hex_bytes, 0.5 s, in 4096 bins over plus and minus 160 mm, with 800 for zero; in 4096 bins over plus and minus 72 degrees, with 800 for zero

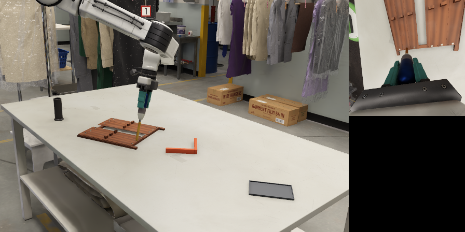R -124 477 1566, -16 97 -19, 40 25 88, 34. Base. Camera 644, 1 32 95, 100 -3 0

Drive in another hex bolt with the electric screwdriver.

7B495D7A391D841808FF5800800800
